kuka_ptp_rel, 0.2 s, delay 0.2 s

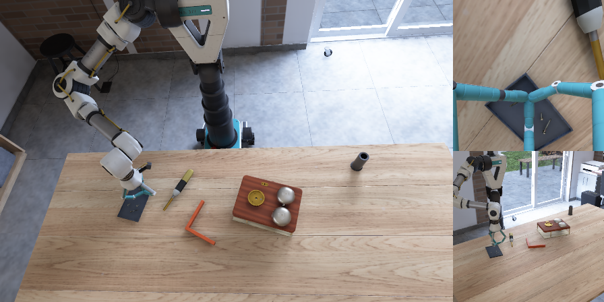R joints 48 53 -69 107 61 -84 44, 514 -280 766, 0 -1 -100, 99 13 0, 0, tips 0 -7 166, 5 4 166, -5 4 166. Torso joints 395. Base. Camera 908 167 1808, -49 -9 -86, -2 100 -9

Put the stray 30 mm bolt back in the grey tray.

PTP_REL {A1 -0.89, A2 0.73, A3 1.48, A4 -0.20, A5 0.28, A6 -0.16, A7 6.65}
GRIP(0.0)
